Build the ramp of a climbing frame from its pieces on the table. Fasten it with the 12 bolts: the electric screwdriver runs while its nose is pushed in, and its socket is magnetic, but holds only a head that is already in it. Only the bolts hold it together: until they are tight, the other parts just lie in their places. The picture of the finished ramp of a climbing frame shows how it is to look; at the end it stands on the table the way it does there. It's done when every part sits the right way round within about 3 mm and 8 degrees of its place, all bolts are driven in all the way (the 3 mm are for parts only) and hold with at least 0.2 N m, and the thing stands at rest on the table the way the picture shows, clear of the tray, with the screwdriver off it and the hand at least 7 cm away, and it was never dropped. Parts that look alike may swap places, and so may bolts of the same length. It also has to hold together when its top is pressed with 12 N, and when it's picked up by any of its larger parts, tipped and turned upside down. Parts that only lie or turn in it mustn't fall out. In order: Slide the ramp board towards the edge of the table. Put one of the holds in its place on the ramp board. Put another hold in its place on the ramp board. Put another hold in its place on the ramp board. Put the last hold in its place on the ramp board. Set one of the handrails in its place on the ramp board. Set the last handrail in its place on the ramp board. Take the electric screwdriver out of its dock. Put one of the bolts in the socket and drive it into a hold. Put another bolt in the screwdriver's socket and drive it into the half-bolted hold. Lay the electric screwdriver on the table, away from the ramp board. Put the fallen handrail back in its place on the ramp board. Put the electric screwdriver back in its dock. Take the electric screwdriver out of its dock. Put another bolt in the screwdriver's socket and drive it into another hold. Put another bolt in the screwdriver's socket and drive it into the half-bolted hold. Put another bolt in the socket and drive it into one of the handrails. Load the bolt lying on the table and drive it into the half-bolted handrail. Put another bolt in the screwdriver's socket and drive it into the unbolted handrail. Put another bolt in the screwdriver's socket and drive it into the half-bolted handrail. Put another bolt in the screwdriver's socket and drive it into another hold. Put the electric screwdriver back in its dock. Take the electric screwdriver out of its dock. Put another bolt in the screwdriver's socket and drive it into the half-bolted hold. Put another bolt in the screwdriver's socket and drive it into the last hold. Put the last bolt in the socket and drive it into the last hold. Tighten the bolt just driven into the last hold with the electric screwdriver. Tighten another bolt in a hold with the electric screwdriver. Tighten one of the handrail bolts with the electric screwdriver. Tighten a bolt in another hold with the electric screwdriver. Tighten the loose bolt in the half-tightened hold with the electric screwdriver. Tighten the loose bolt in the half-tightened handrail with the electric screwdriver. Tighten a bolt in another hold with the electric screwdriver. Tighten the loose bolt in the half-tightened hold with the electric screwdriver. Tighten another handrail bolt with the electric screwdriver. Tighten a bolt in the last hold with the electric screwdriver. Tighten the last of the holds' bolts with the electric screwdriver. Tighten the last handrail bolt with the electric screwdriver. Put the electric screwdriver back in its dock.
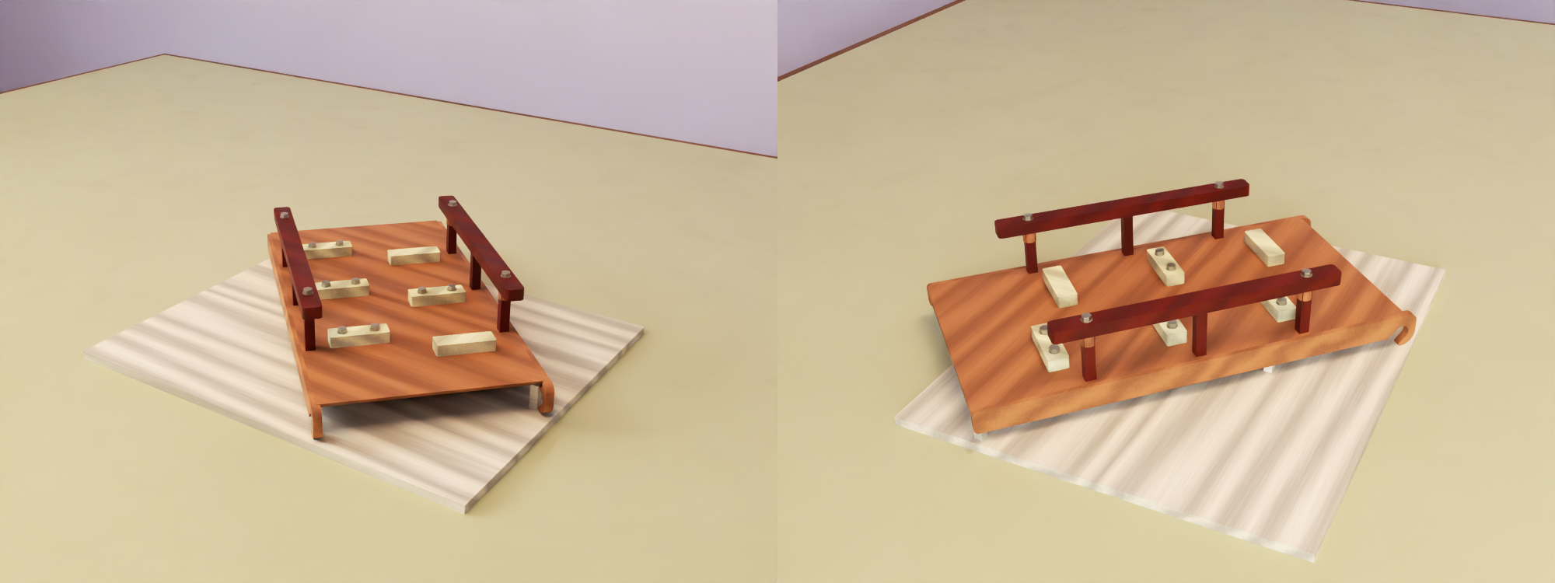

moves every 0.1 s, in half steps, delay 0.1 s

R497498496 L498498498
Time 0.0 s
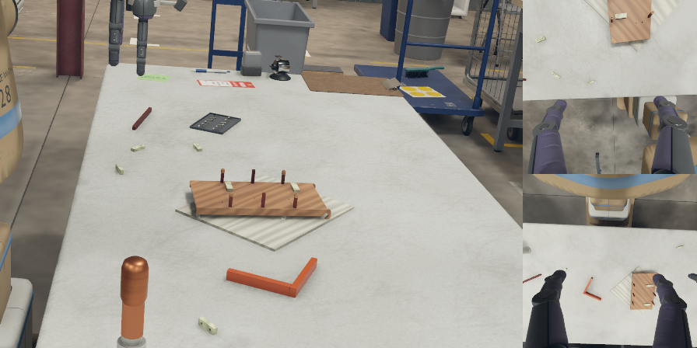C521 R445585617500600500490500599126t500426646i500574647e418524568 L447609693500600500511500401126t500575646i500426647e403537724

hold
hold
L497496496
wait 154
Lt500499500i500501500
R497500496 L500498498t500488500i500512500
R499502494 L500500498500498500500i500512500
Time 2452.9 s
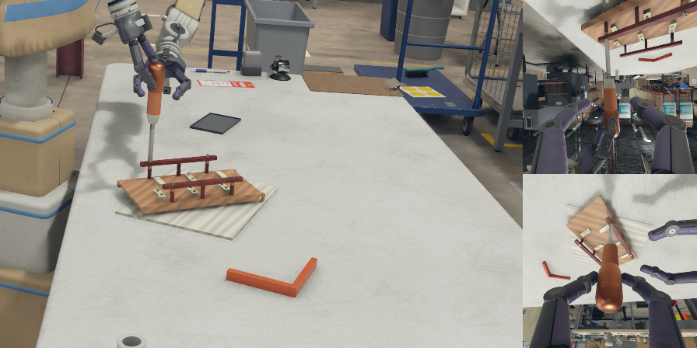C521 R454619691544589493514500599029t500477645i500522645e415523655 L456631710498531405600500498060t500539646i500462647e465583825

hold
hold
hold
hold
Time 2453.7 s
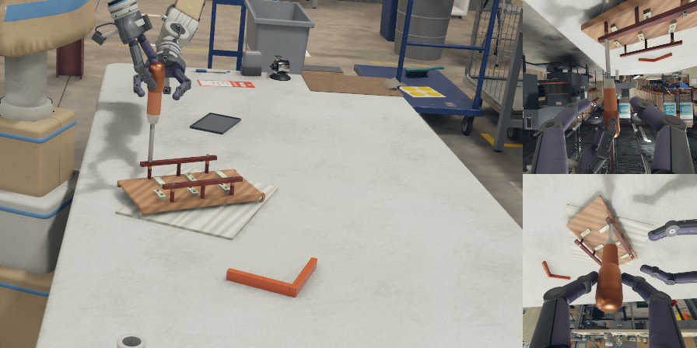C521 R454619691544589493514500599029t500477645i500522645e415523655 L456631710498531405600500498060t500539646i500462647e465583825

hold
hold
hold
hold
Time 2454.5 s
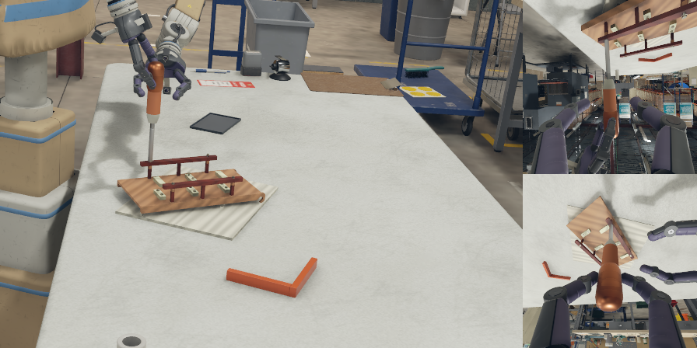C521 R454617691544589494514500599029t500477645i500522645e414522654 L456631710498531405600500498060t500539646i500462647e465583825

hold
hold
L498498500
R498496500
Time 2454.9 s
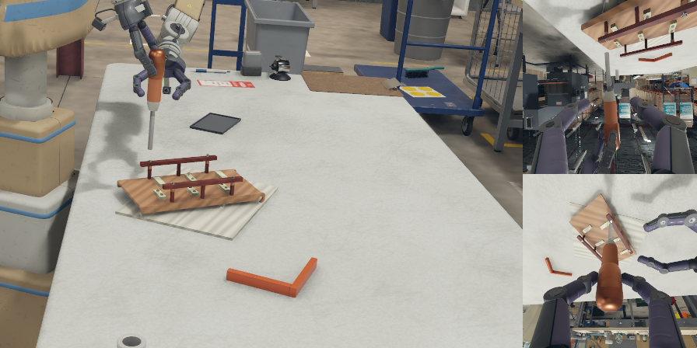C521 R454612691544589494514500599029t500477645i500522645e412519654 L455631710498531405600500498060t500539646i500462647e465583825

hold
hold
hold
hold
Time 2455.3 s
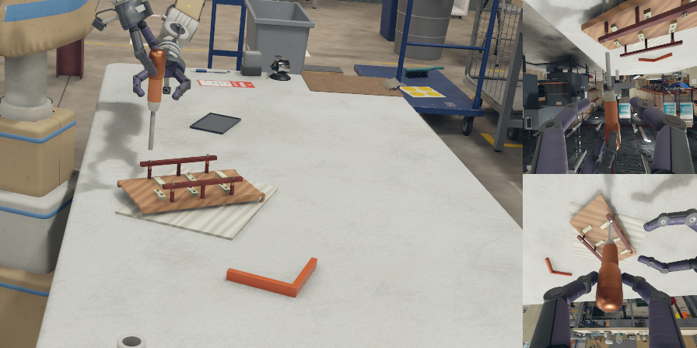C521 R454612691544589493514500599029t500477645i500522645e412519654 L455631710498531405600500498060t500539646i500462647e465583825

hold
hold
hold
hold
hold
hold
hold
hold
Rt500523490
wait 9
Ri500468485
hold
hold
hold
hold
hold
hold
R498496500 L498498502
R502496502 L501500504
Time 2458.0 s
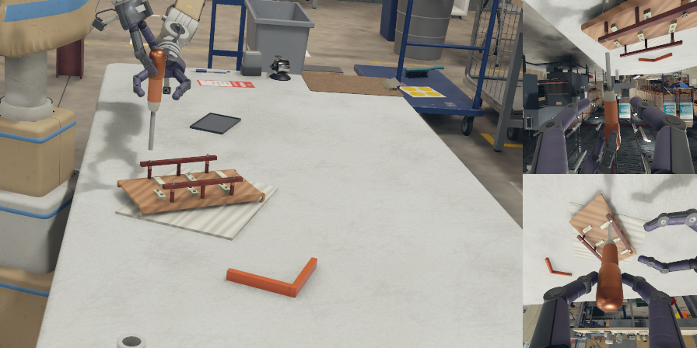C521 R454612691544589494514500599029t500477645i500522645e412519654 L455631710498531405600500498060t500539646i500462647e465583825

R517498505 L513504516500498500500
R541500511e512512510 L529510533500494500500
R564500516 L546516548500490500500
R581500521 L554520559500488500500
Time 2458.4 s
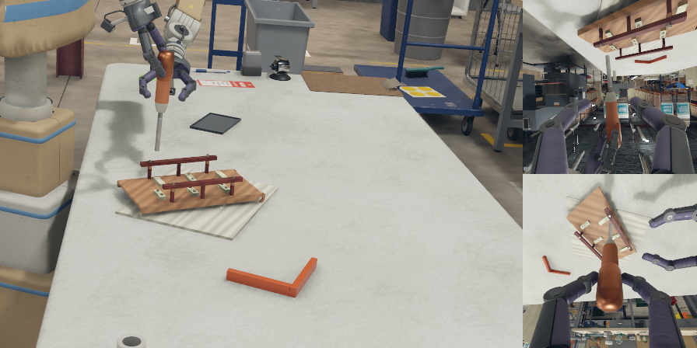C521 R459612692544590493514500599029t500477645i500522645e413520655 L459633713500531405600500500060t500539646i500462647e464583828

R577506520 L556520559500488500500e489498539
R558512514502500498500 L551520553500490500500
R530518507 L538514538500492500500
R511524502 L518508519
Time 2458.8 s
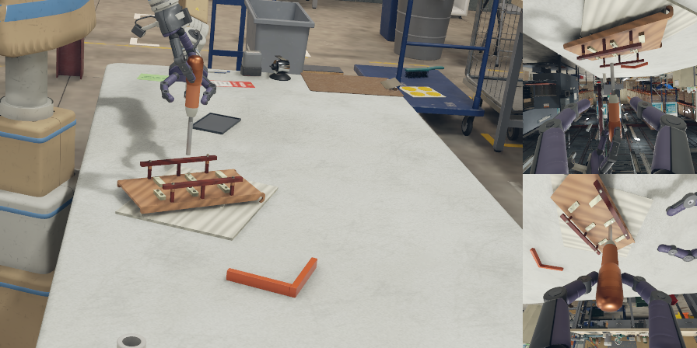C521 R475615695544590494514500599029t500477645i500522645e419525660 L472638725508531405600500508060t500539646i500462647e462583837

R500526500 L507500507
R498524498
R496518501
R496506501
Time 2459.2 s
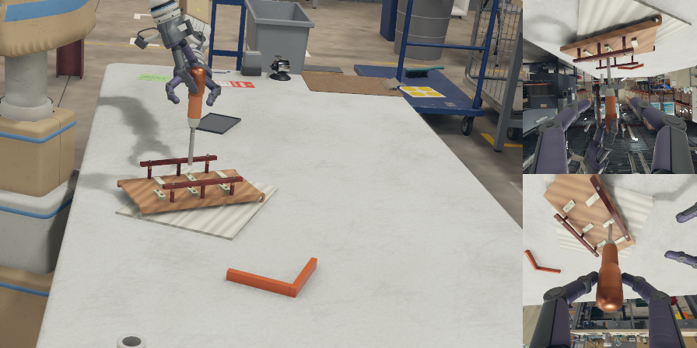C521 R476620696544589494514500599029t500477645i500522645e421529660 L474639727509531405600500510060t500539646i500462647e461583839

hold
hold
hold
hold
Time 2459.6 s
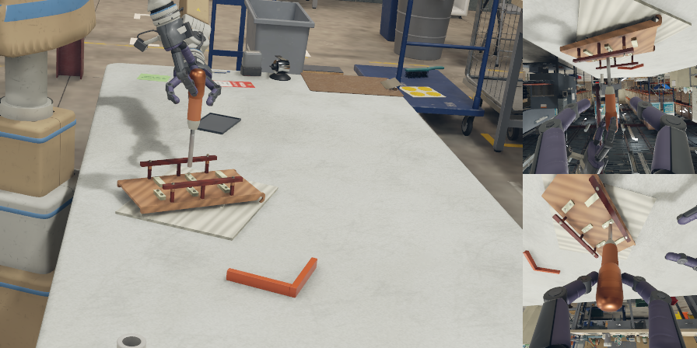C521 R476622696545589494514499599029t500477645i500522645e422530661 L474638727509531405600500510060t500539646i500462647e461583839

hold
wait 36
R498496498t500523491
R497498494502500500500
R495498485508500499500e490502471
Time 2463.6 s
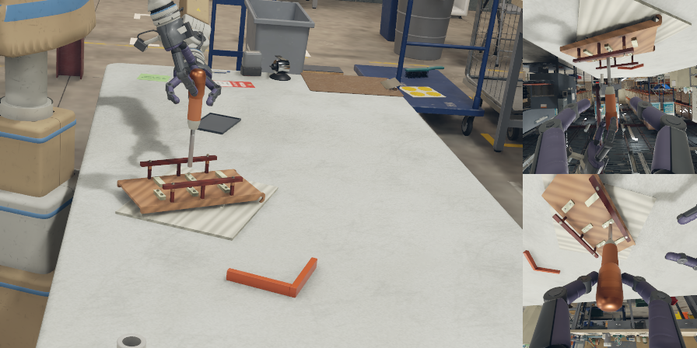C521 R476622696545589494514499599029t500477645i500522645e422530660 L474638727509531405600500510060t500539646i500462647e461583839

R492500471518500497500
R490500457526500495500
R488504449532500496500
R490506449532500496500
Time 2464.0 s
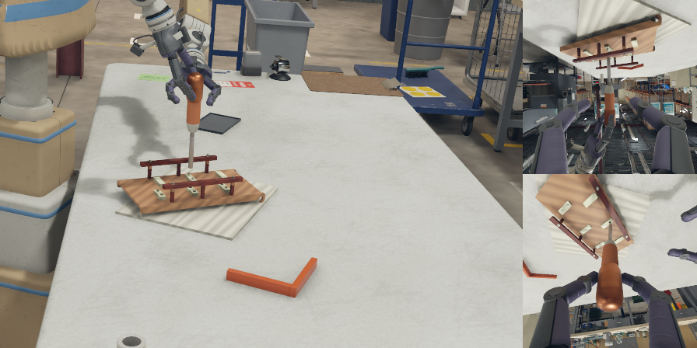C521 R475622691546589503514489598029t500477645i500522645e417532649 L474638727509531405600500510060t500539646i500462647e461583839

R491508455530500496500
R493506463524498497500
R494504477516498497500
R498498488
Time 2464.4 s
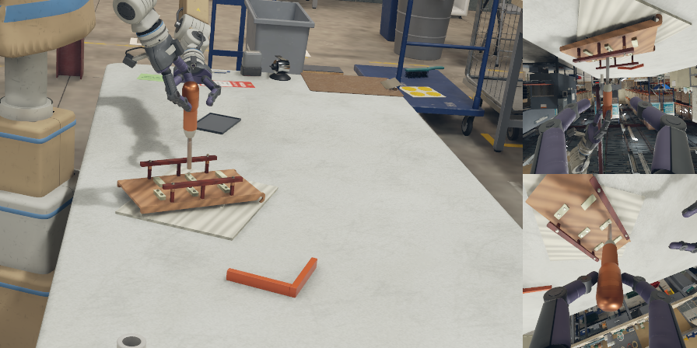C521 R474625681548585523513467594029t500477645i500522645e407540630 L473638727509531405600500510060t500539646i500462647e461583839

R498498498
hold
hold
hold
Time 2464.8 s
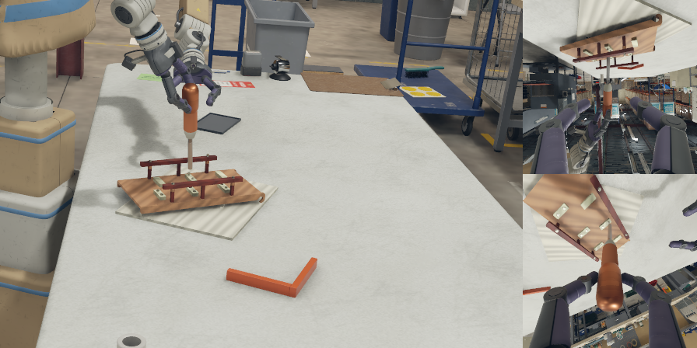C521 R474625681549584524513466593029t500477645i500522645e405542628 L474638727509531405600500510060t500539646i500462647e461583839

hold
hold
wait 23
R496500501e505498505
R496504501
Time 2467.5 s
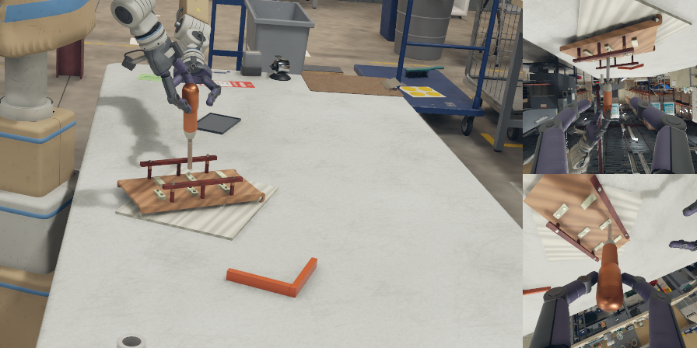C521 R474625681549584524513466593029t500477645i500522645e405542628 L473638727509531405600500510060t500539646i500462647e461583839

R498506502
R498508502
R498504500
R496502501
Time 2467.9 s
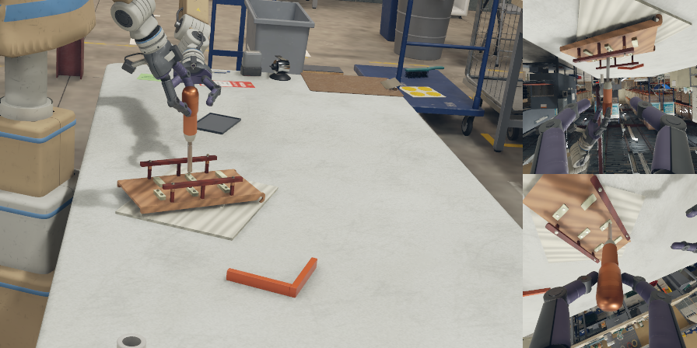C521 R474627681549584524513466593029t500477645i500522645e406542628 L473639727509531405600500510060t500539646i500462647e461583839

R496500501
R497498507496500501500
R500492520488500502500
R500488535480500504500
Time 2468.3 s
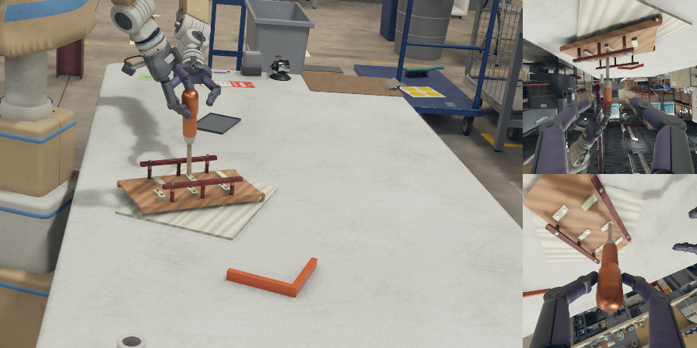C521 R474628681549584523513467593029t500477645i500522645e406542629 L473638727509531405600500510060t500539646i500462647e461583839

R502488544474500503500
R503488548470500504500
R503490550470502504500
R503494546472502503500e545478608
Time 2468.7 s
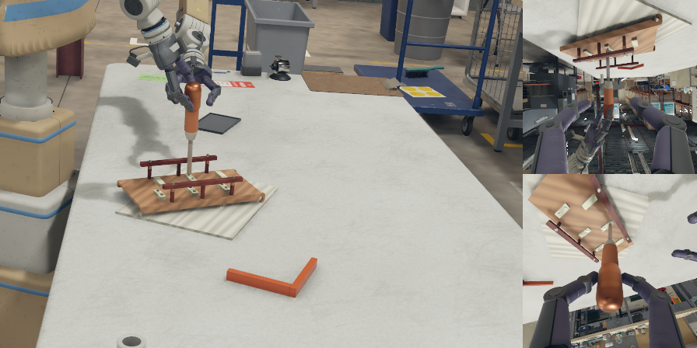C521 R474626688547588509513483598029t500477645i500522645e416536643 L473638727509531405600500510060t500539646i500462647e461583839

R501496538478500502500
R499500525484500503500
R498504511
R496508503498500500500
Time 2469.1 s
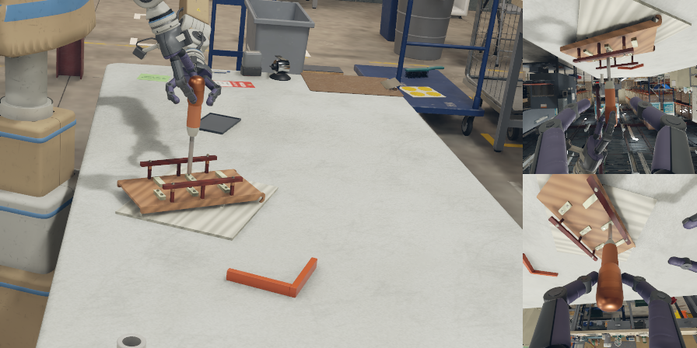C521 R475626696545589495514499599029t500477645i500522645e423533660 L474638727509531405600500510060t500539646i500462647e461583839

R497510496
hold
R498506498
hold
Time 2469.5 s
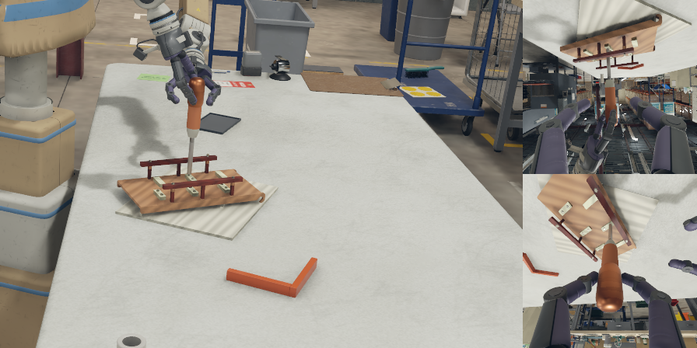C521 R476627696545589494514500599029t500477645i500522645e423534661 L473638727509531405600500510060t500539646i500462647e461583839

hold
R497500496
R497496496
R498492498
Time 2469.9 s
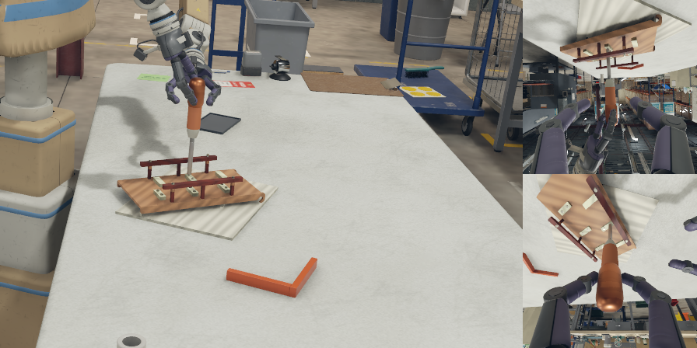C521 R476627696545589494514500599029t500477645i500522645e423534662 L474638727509531405600500510060t500539646i500462647e461583839

hold
R498496498
hold
hold
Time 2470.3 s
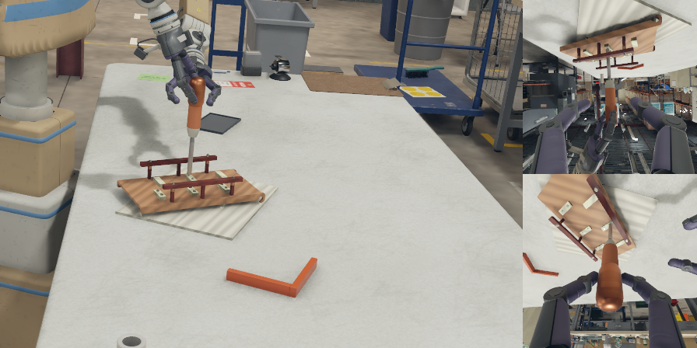C521 R476626696544589494514500599029t500477645i500522645e423533661 L474639727509531405600500510060t500539646i500462647e461583839

hold
hold
hold
hold
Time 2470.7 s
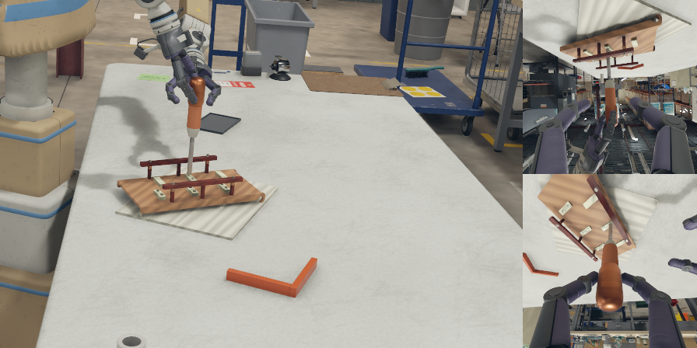C521 R476626696544589494514500599029t500477645i500522645e423533661 L474638727509531405600500510060t500539646i500462647e461583839

hold
hold
hold
hold
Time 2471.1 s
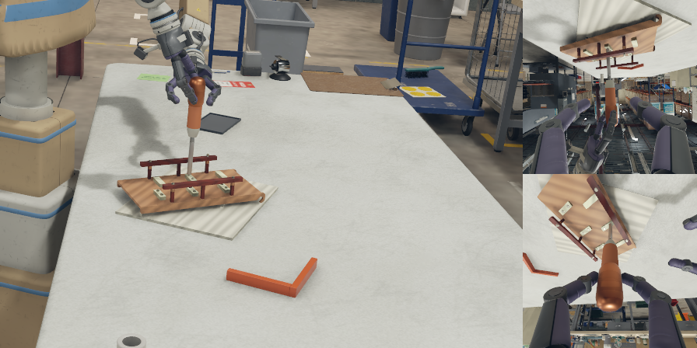C521 R476626696544589494514500599029t500477645i500522645e423533661 L474638727509531405600500510060t500539646i500462647e461583839

hold
hold
Ri500467485
hold
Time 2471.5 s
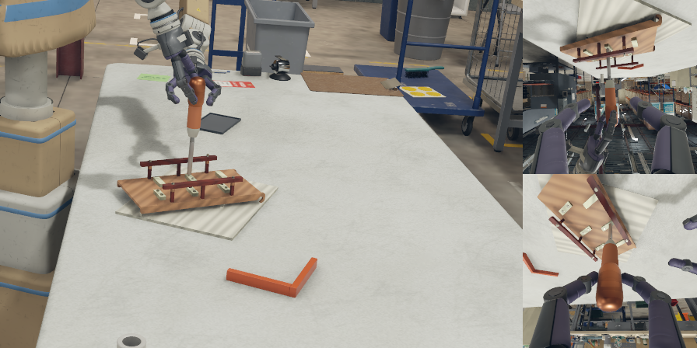C521 R476626696544589494514500599029t500477645i500522645e423533661 L474638727509531405600500510060t500539646i500462647e461583839

hold
hold
hold
hold
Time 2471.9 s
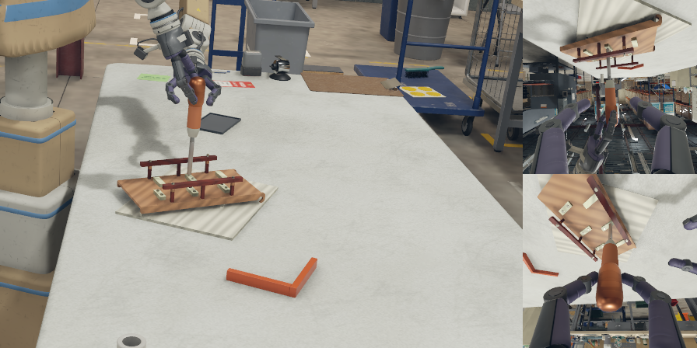C521 R476626696544589494514500599029t500477645i500522645e423533661 L474638727509531405600500510060t500539646i500462647e461583839

hold
hold
hold
hold
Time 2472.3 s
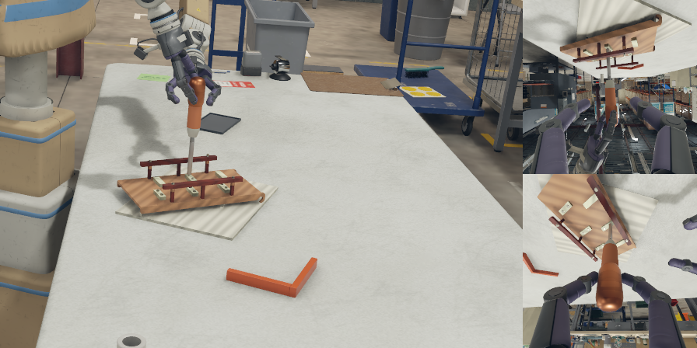C521 R476626696544589494514500599029t500477645i500522645e423533661 L474638727509531405600500510060t500539646i500462647e461583839

hold
hold
hold
hold
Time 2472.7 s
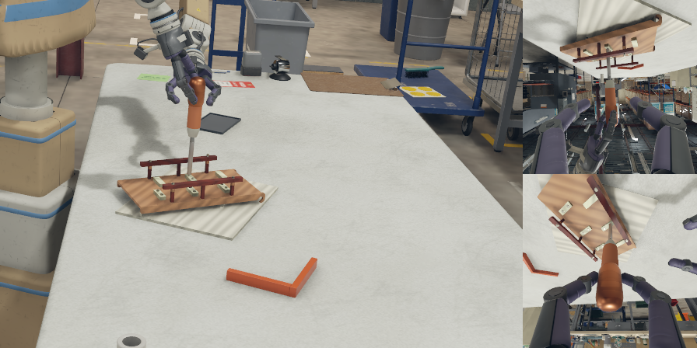C521 R476626696544589494514500599029t500477645i500522645e423533661 L474638727509531405600500510060t500539646i500462647e461583839

hold
hold
hold
hold
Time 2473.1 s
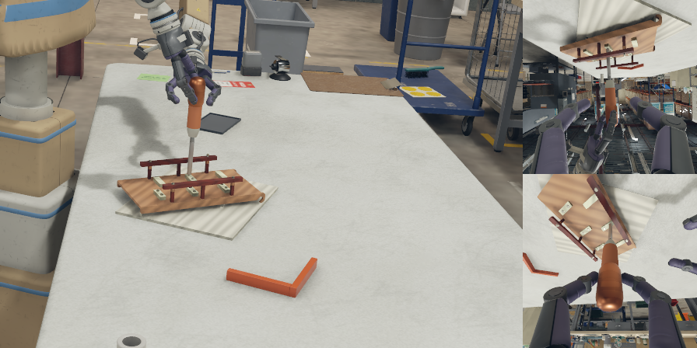C521 R476626696544589494514500599029t500477645i500522645e423533661 L474638727509531405600500510060t500539646i500462647e461583839

hold
hold
hold
hold
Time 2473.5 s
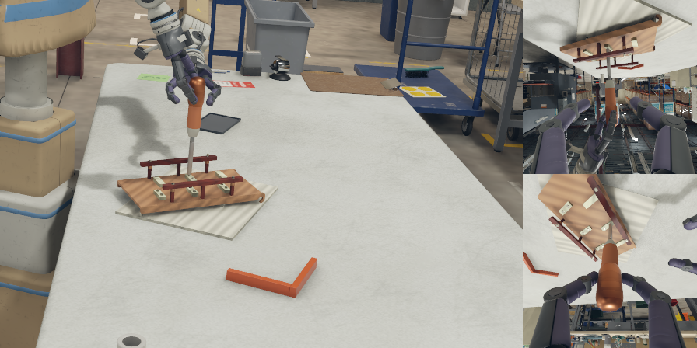C521 R476626696544589494514500599029t500477645i500522645e423533661 L474638727509531405600500510060t500539646i500462647e461583839

hold
Lt500497500i500503500
L499498494t500496499i500506499
L499498486t500489498i500516497
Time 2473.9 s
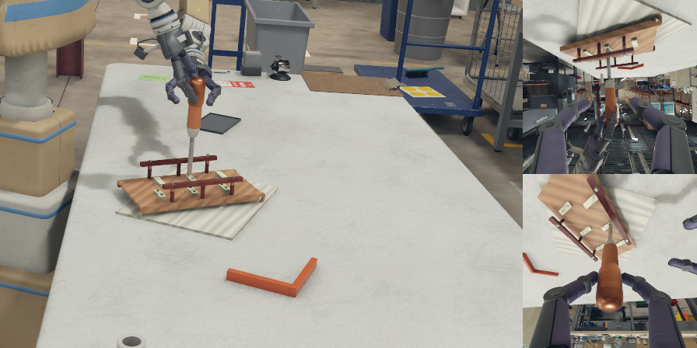C521 R476626696544589494514500599029t500477645i500522645e423533661 L474638727509531405600500510059t500538646i500463647e461583839

L501496463t500499500i500501500
L504496436i500496501
L507496417
L508496411t500499500i500499500e513510416
